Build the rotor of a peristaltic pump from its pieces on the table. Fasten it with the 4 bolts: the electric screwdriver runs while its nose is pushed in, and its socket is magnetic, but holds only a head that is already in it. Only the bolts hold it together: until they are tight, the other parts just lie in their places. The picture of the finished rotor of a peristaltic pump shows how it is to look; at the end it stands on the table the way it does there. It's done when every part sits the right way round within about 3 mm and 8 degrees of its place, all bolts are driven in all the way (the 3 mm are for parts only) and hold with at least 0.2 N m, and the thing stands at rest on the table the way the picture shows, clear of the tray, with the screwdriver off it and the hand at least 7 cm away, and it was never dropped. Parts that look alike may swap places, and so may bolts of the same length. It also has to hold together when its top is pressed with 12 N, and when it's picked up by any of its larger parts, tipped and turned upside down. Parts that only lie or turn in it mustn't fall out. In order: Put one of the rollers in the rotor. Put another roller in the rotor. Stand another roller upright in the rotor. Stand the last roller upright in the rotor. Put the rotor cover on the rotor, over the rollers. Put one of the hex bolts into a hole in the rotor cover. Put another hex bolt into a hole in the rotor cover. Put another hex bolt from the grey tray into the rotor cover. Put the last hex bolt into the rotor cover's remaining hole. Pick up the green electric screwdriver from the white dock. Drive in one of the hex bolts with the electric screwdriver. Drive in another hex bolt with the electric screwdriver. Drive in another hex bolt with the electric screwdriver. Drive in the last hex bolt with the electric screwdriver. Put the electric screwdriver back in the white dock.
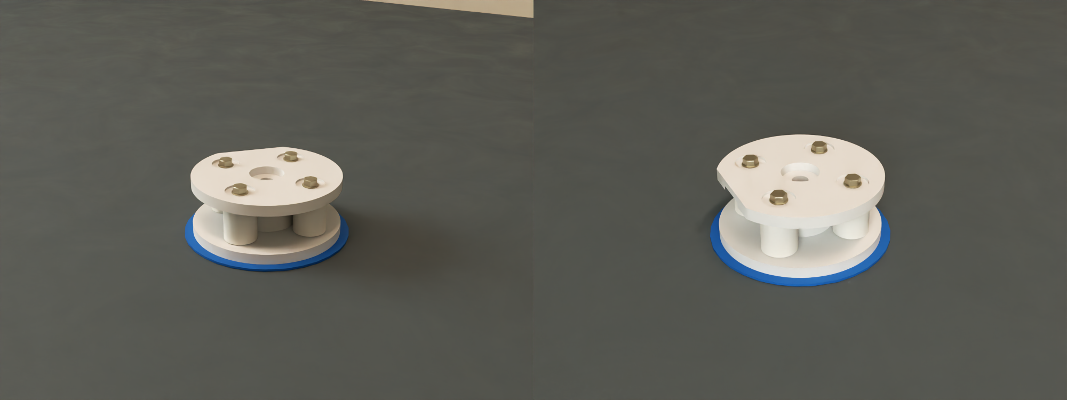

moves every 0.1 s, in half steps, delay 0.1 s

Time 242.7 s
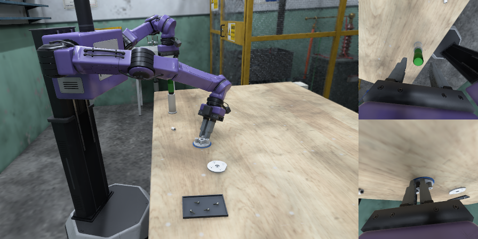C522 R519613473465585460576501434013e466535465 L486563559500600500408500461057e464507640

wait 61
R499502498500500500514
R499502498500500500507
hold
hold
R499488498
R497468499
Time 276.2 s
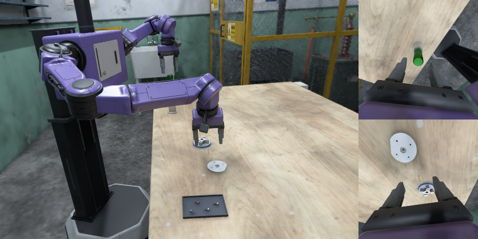C522 R521601440504596527400504500085e436545406 L486563559500600500408500461057e463507640

R523538409458460502500
R516546438468470502500
R511542466480482499500
R504530485
R501514494
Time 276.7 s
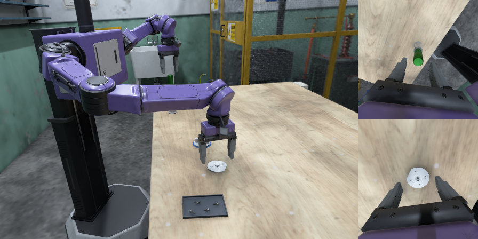C522 R526609425500600503403500476086e443545412 L486563559500600500408500461057e463507640

hold
hold
hold
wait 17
R500502500500500500490
R502512499498500501500
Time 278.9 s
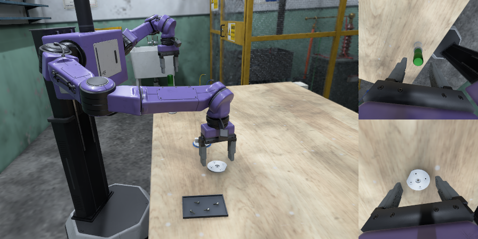C522 R525610425500600502403501476086e443546412 L486563559500600500408500461057e463507640

R501524497
R500530500
R500528500
R499520503
R500512500
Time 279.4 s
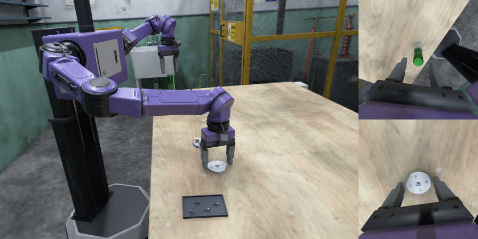C522 R526614425500600502403500476076e444547414 L486563559500600500408500461057e463507640

hold
hold
hold
R499500498499500498485
hold
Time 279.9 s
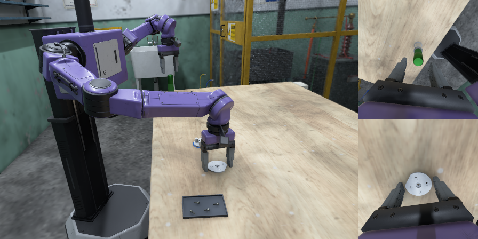C522 R526615425500600502403500476076e444547414 L486563559500600500408500461057e463507640

hold
hold
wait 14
R499496503500502500500
R499480506500508500500e499500498
R498464511500518500500
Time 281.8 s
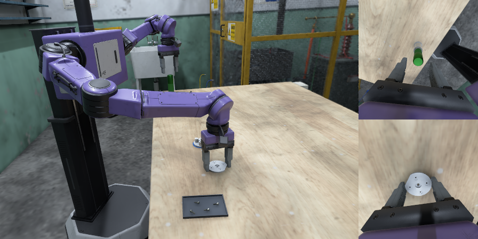C522 R525615425500600501403501477065e443547413 L486563559500600500408500461057e463507640

R495456525500538500500
R491458537501558502500
R489464551501576502500e503480493
R485468561501586502500
R484472569499592503500
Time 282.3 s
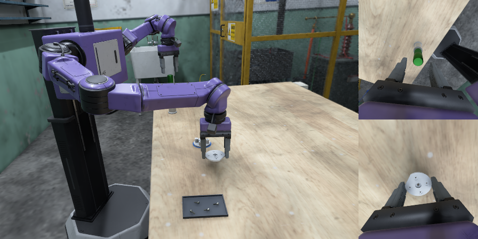C522 R524607432501600501401501516065e443544411 L486563559500600500408500461057e463507640

R484476573499594503500e508482504
R485478575501596502500
R484482573500596500500
R483486572500596500500e512484507
R482490570500596500500
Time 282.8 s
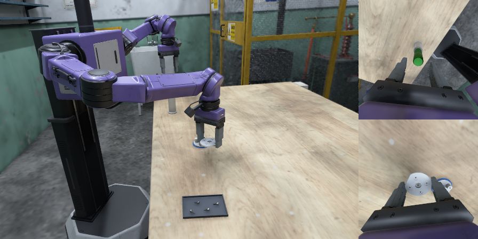C522 R521603446501600500428500569065e444540412 L486563559500600500408500461057e463507640

R485492571501596502500
R487494569500596500500e518484517
R488498568501596502500
R488500564500594500500
R488506554500588500500e516490516
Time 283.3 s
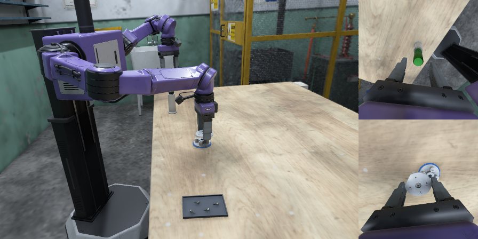C522 R518602461500600500494500600065e449536416 L486563559500600500408500461057e463507640

R490510543500578500500
R492518532500562500500
R496522519502544499500
R497518509500524500500
hold
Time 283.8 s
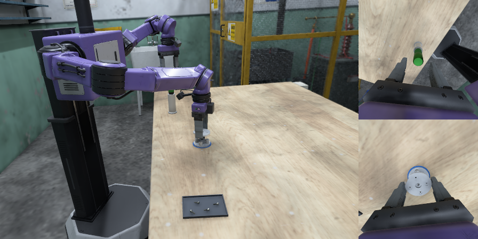C522 R517604467500600500534500594065e450535418 L486563559500600500408500461057e463507640

hold
R500500500
hold
hold
hold
hold
R500500500
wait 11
R500502500502502499500
R500512500
R502520499503500498500
